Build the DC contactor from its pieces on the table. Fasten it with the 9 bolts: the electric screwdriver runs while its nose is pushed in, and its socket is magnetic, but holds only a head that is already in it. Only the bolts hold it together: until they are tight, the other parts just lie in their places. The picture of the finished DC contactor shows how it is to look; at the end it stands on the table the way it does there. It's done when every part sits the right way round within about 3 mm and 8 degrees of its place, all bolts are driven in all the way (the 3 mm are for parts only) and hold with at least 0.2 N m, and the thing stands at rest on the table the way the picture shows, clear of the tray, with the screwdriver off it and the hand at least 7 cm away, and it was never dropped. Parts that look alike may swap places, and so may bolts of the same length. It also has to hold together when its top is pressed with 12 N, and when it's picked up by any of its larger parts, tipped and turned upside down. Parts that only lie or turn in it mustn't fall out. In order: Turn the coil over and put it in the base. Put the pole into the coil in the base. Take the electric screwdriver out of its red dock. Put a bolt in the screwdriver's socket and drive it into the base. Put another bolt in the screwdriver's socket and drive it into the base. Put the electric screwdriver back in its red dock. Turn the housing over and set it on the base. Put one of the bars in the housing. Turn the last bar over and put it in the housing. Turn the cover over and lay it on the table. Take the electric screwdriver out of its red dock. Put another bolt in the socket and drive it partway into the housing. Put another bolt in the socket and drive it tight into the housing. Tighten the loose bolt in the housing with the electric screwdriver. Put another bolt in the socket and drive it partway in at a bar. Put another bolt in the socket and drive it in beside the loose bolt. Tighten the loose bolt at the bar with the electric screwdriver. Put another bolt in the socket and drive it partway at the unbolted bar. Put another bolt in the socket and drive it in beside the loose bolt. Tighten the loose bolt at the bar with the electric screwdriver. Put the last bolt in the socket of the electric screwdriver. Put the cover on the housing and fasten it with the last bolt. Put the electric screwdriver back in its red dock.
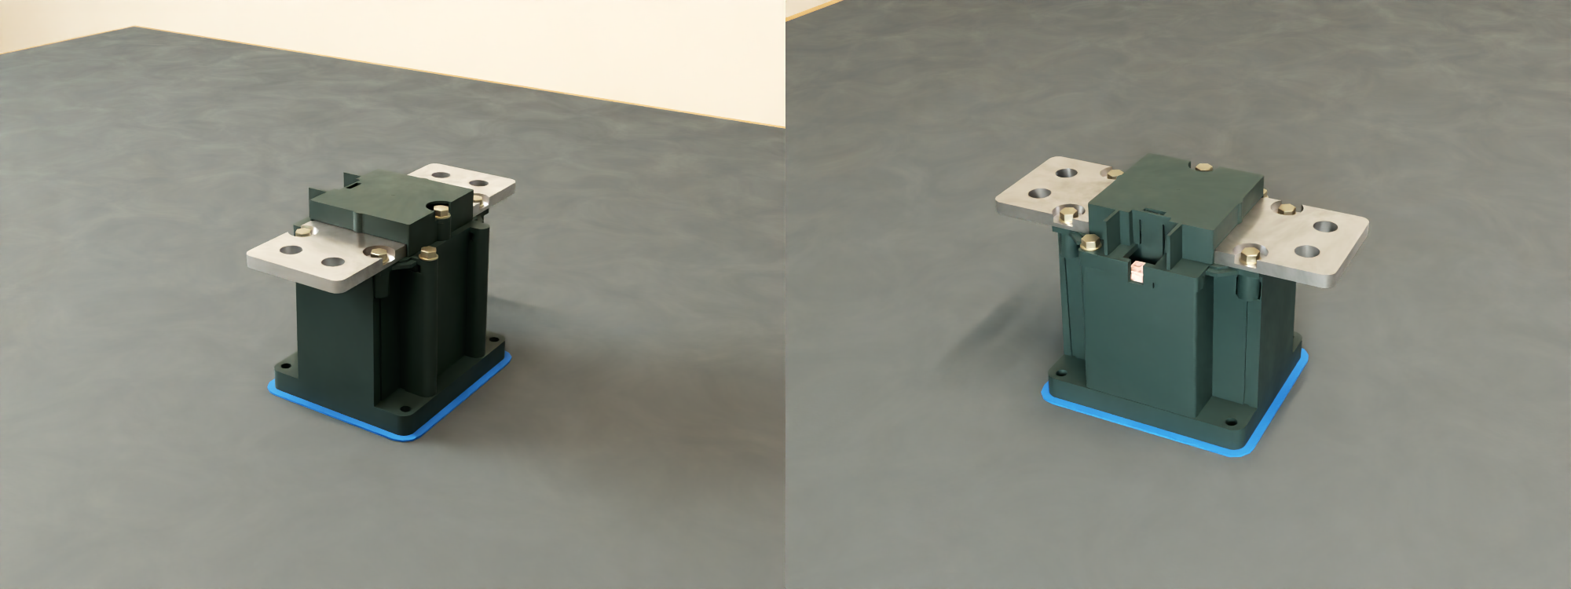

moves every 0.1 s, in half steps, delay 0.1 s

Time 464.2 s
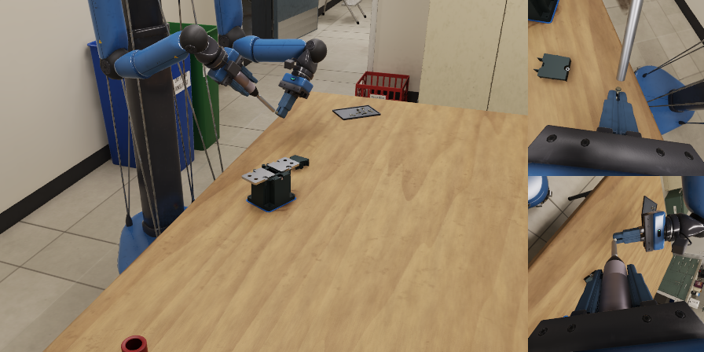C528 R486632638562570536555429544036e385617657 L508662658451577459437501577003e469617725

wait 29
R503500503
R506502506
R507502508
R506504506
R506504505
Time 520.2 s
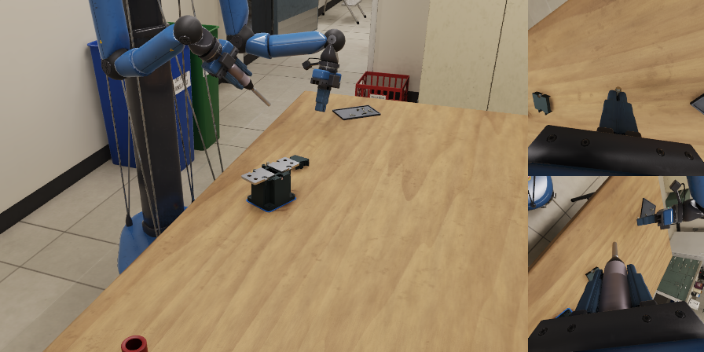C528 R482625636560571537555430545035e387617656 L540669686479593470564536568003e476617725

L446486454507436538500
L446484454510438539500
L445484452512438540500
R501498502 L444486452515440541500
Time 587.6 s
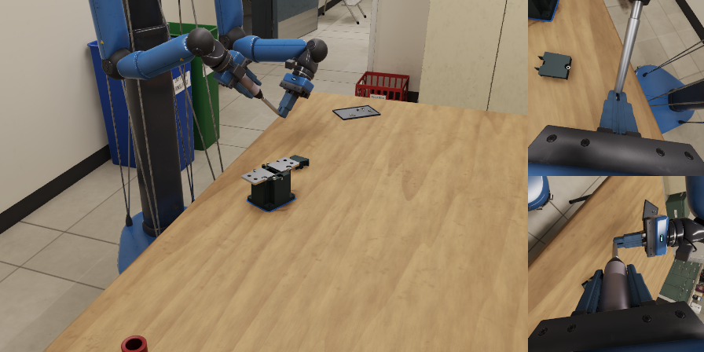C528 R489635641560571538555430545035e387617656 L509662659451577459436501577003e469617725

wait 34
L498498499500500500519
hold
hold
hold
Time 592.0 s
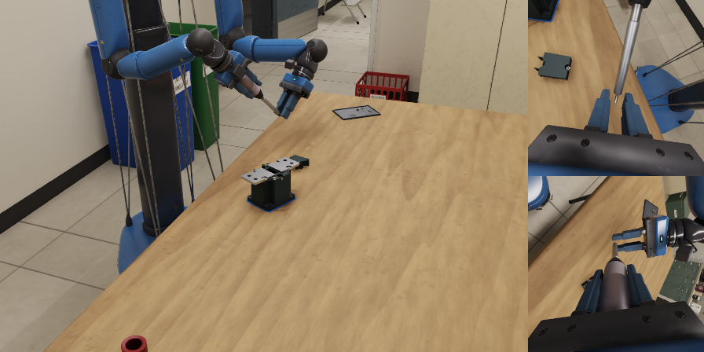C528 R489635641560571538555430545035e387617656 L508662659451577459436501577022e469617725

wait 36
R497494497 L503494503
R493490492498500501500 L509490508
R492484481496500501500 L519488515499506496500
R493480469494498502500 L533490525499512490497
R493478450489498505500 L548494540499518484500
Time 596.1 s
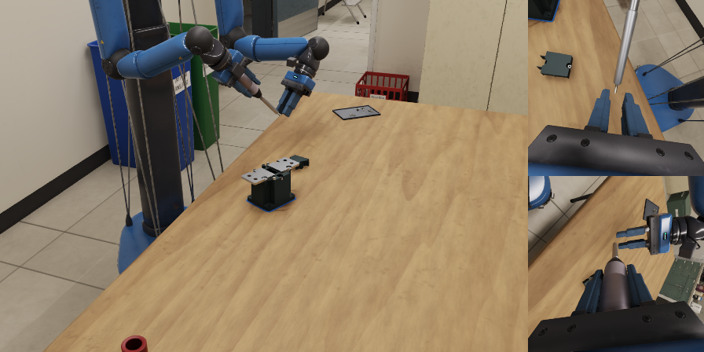C528 R488632638559572536555431547035e389617655 L512660661452578460439503579022e471617724

R495474435483496507500 L560500553500524479500
R501470420480496508500 L571508560500530473500
R506470410476496511500 L576516563500536466497
R509470405474494512500 L579522566500538465500
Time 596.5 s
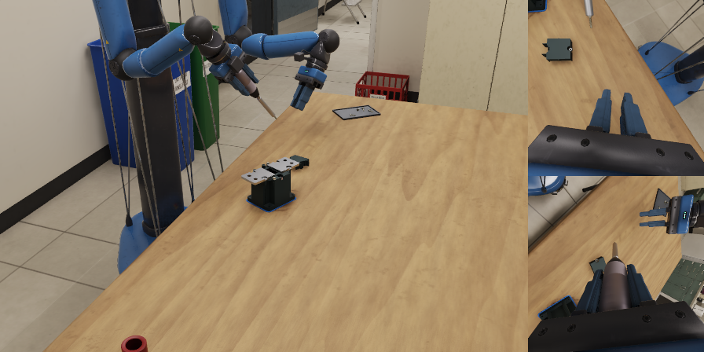C528 R487627625555578530557439555035e395616650 L524660671458584466454512588019e476617723

R508472403472494513500 L583522567500540465497
R506476402474496516500 L583522567500540465500
R506480402476496518500 L583520567499538463497
R506486402477494522500 L585520564499538463500
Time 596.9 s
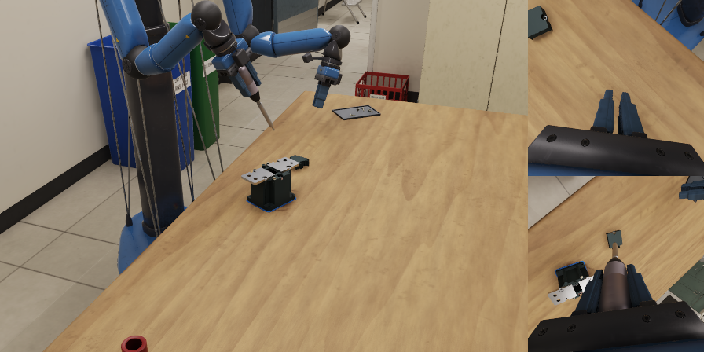C528 R489622604544588516560458568035e408611638 L542665686473593476486521597013e482616723

R504490405480494525500 L585520564501540462500
R503494407481494527500 L587520565501540464500
R502498410482494529500 L589520565500538465500
R502502418485496526500 L588520563499538463500
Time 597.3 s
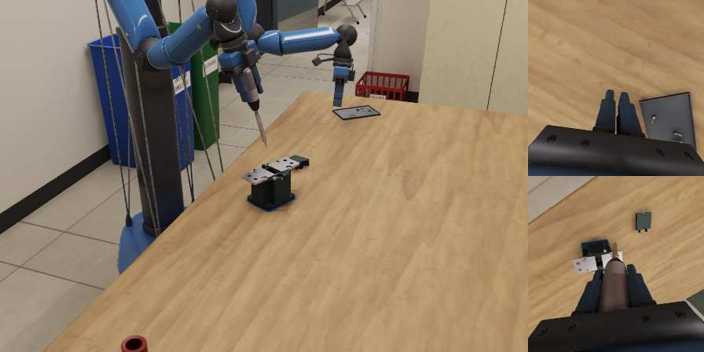C528 R490620580524597502562483576035e423600624 L563670702495598480525520595010e488614725

R502506430488496522500 L587518565499540463500
R501510448493496517500 L585516564499538463500
R500510465495498512500 L581516559500536465500
R500510479496498507500 L568514550501532468500
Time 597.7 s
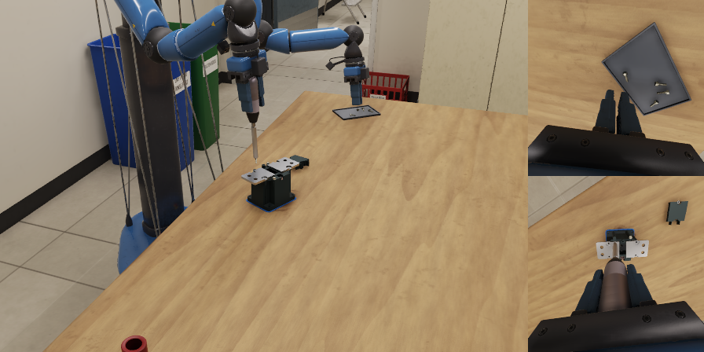C528 R490622567510599497562497579035e428594619 L580673714513597478552512584010e493613727

R500508492 L557512541501526475500
R499504498 L540508528499518482500
L524502518500510487500
L513500509500504494500
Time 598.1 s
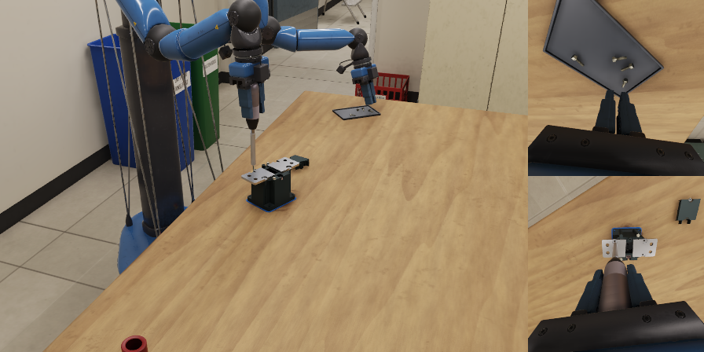C528 R490624564507600495561500579035e429593617 L593676723526593473570500571010e499611731

hold
hold
L498500501
hold
hold
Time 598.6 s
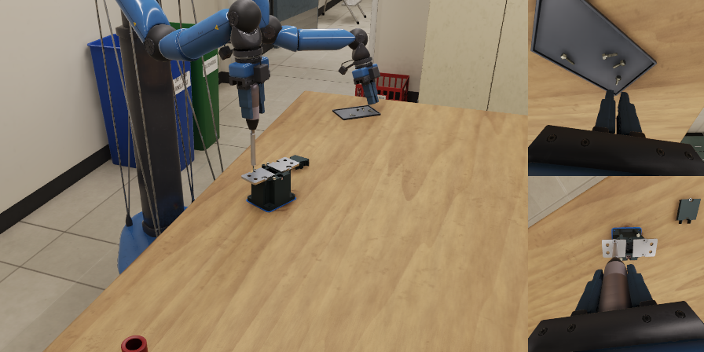C528 R490624564507600495561500579035e429593617 L594676724528592473571499570010e500611731

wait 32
R499498502
R497502503
R497506503
R499508502
R499506502
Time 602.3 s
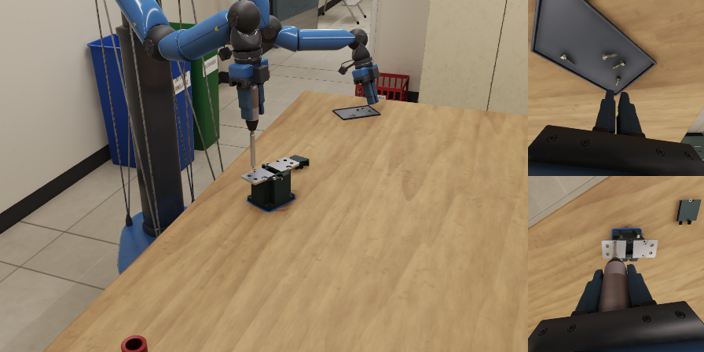C528 R490626565507600495561500579035e429594618 L594676724528592473571499570010e500611731

R500506500
R500506500
R500510500
R500512500
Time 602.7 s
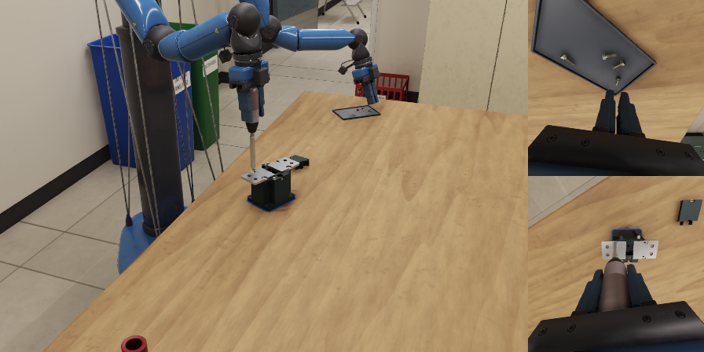C528 R490627565506600495561500579035e428594618 L594676724528592473571499570010e500611731

R500498500
hold
hold
hold
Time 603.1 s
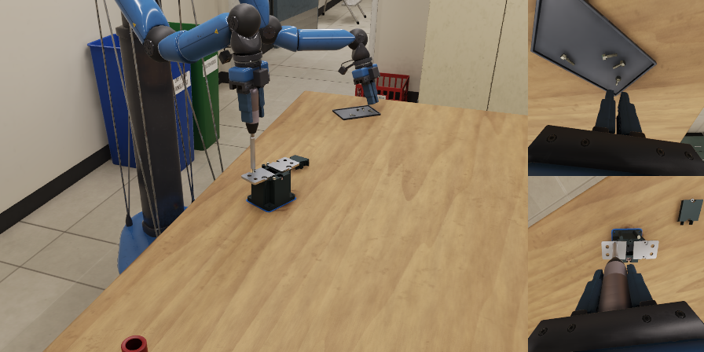C528 R490627565506600495561500579035e428594618 L594676724528592473571499570010e500611731

hold
hold
hold
hold
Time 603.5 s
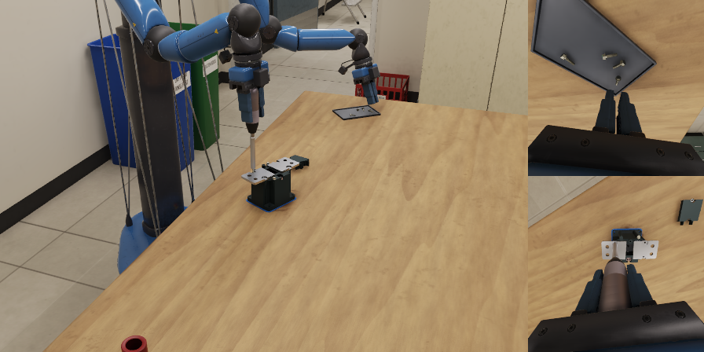C528 R490627565507600495561500579035e428594618 L594676724528592473571499570010e500611731

hold
R500496500
hold
hold
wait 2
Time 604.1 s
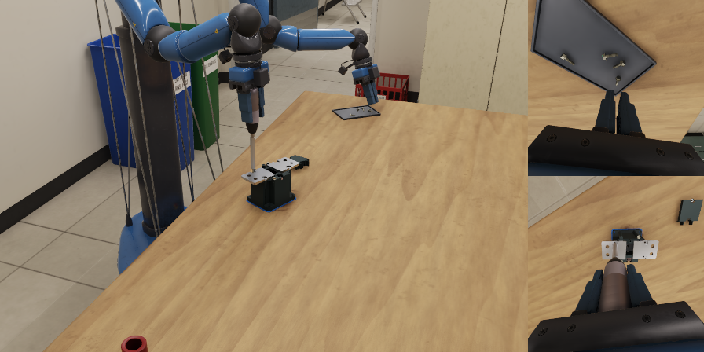C528 R490627565506600495561500579035e428594618 L594676724528592473571499570010e500611731

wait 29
R500496500
hold
R498496501
hold
hold
R498498501
R498500501
hold
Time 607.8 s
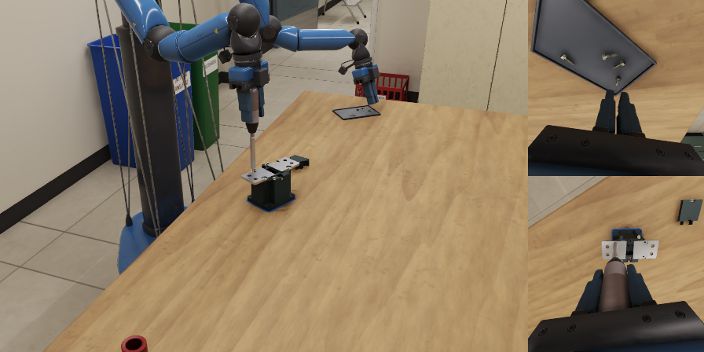C528 R490627565507600495561500579035e428594618 L594676724528592473571499570010e500611731

R501500502
R501500502
R499500502
R498502501
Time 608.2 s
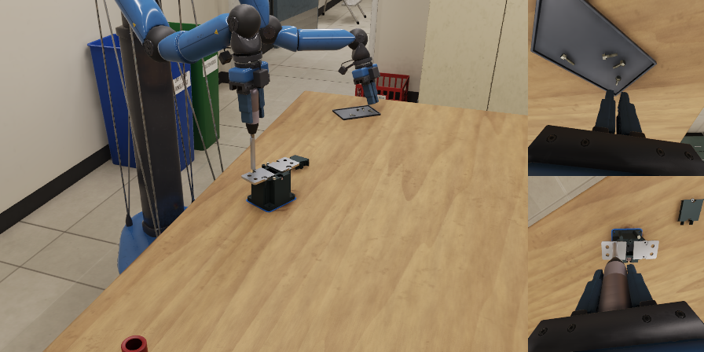C528 R490627565507600495561500579035e428594618 L594676724528592473571499570010e500611731

R500504500
R500504500
R500504500
R500504500
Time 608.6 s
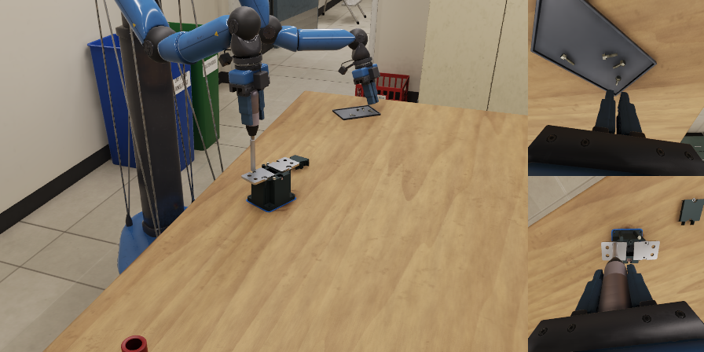C528 R490629565506600495561500579035e428594618 L594676724528592473571499570010e500611731

R500498500
R500498500500500500500
hold
hold
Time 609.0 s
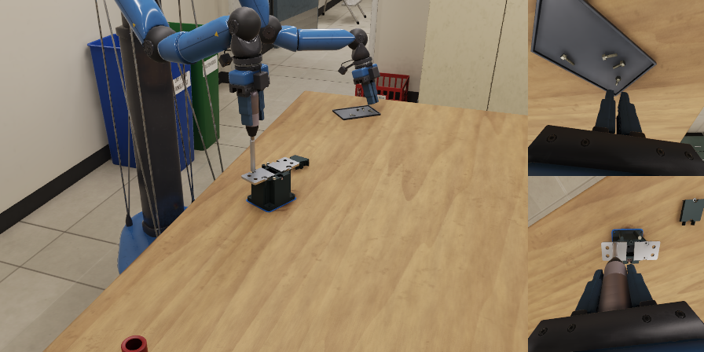C528 R490629565506600495561500579035e428594618 L594676724528592473571499570010e500611731

hold
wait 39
R498502501
R499506502
R499510502
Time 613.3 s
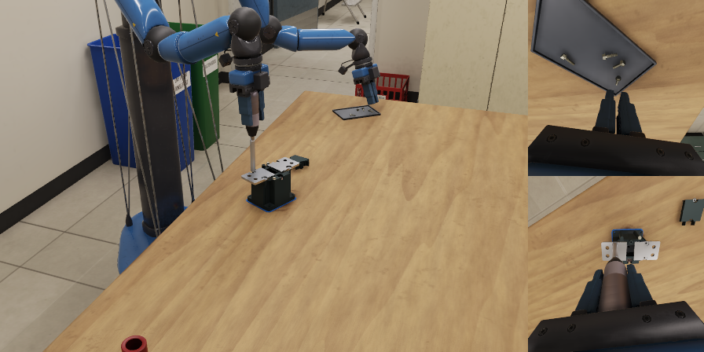C528 R490629565506600495561500579035e428594618 L594676724528592473571499570010e500611731

R500514500
R500514500
R500512500
R500512500
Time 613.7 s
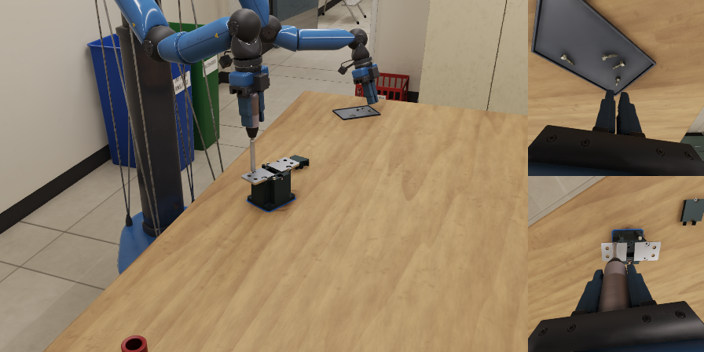C528 R490630565506600495561500579035e428594619 L594676724528592473571499570010e500611731

hold
hold
hold
hold
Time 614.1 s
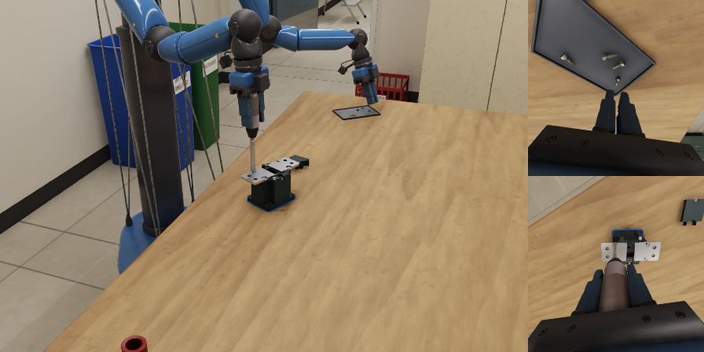C528 R490630565506600495561500579035e428594619 L594676724528592473571499570010e500611731

hold
hold
hold
hold
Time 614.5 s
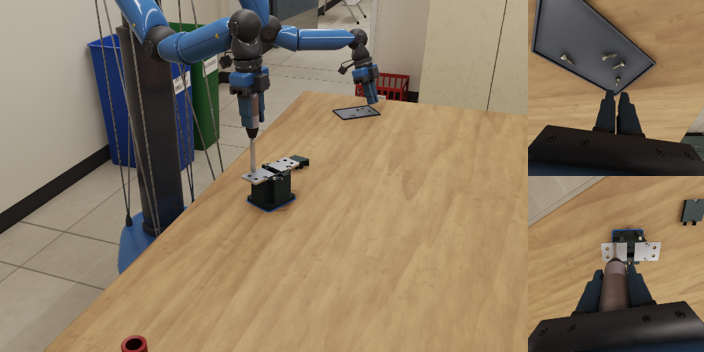C528 R490630565506600495561500579035e428594619 L594676724528592473571499570010e500611731

hold
hold
hold
hold
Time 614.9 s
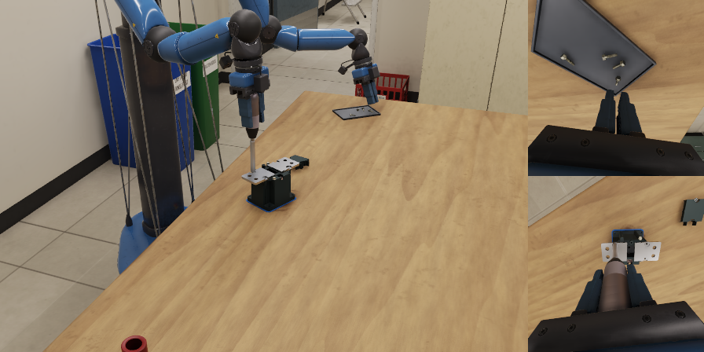C528 R490630565506600495561500579035e428594619 L594676724528592473571499570010e500611731

hold
hold
hold
hold
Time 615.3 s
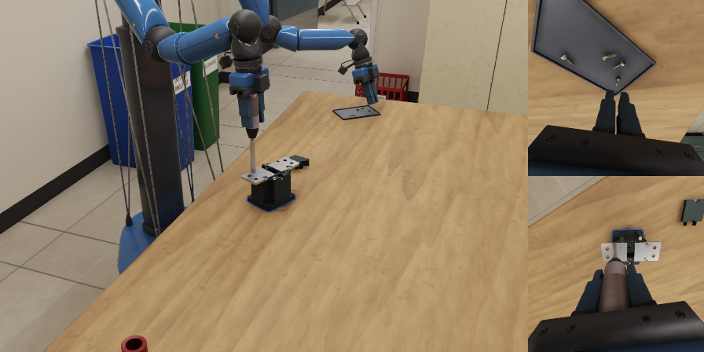C528 R490630565506600495561500579035e428594619 L594676724528592473571499570010e500611731

hold
hold
hold
hold
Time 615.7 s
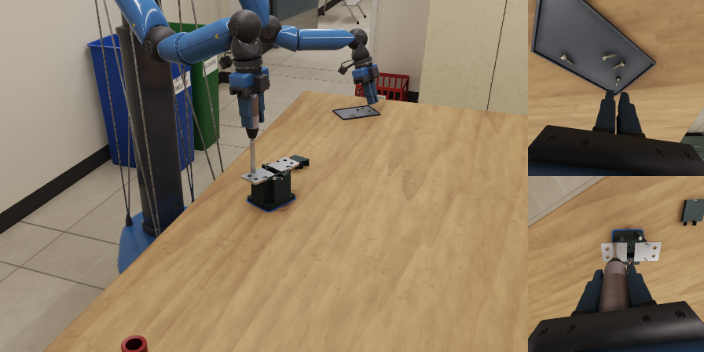C528 R490630565506600495561500579035e428594619 L594676724528592473571499570010e500611731

hold
hold
R500506500
R500500500
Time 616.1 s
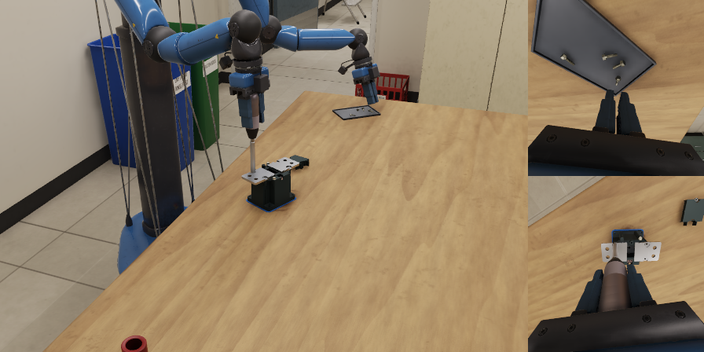C528 R490630565506600495561500579035e428594619 L594676724528592473571499570010e500611731

R498490501
R498480501
R498470499
R498470499
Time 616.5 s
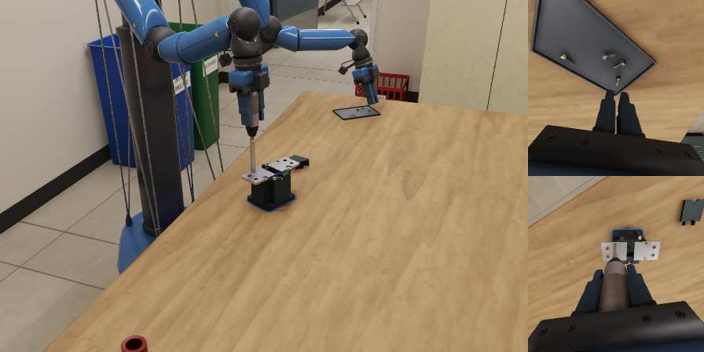C528 R490628565506600495561500579035e428594619 L594676724528592473571499570010e500611731

R498482501
R498490501
hold
R500498500
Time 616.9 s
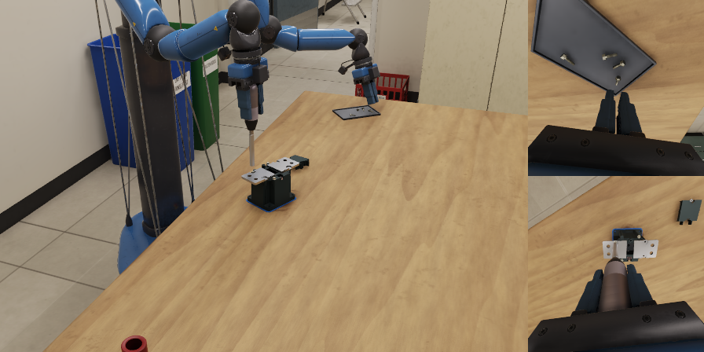C528 R489625565506600495561500579035e429593618 L594676724528592473571499570010e500611731

hold
hold
hold
hold
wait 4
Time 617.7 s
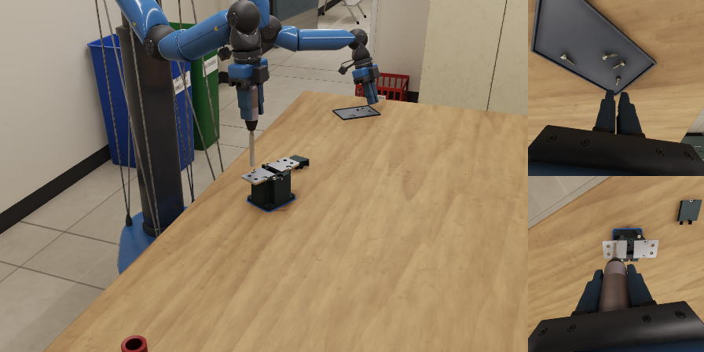C528 R489625564506600495561500579035e429593618 L594676724528592473571499570010e500611731

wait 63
L500500500500500500504
L500506500500502500500
L499514498500504500500
L499522496500504500500
L501524496500504500500
